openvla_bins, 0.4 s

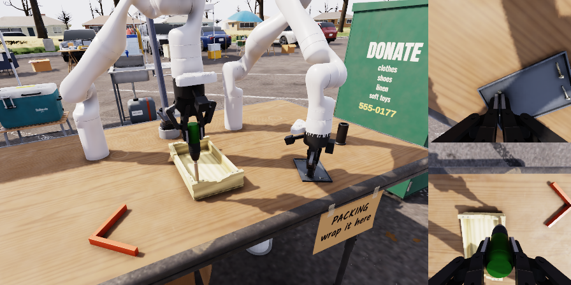R -56 -28 617, 4 89 45, -91 22 -35, 33. L 326 94 780, 5 90 42, 51 -39 77, 2. Camera 460, -4 -90 -43

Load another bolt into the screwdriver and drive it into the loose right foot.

128 128 128 128 128 128 1 128 128 128 128 128 128 0
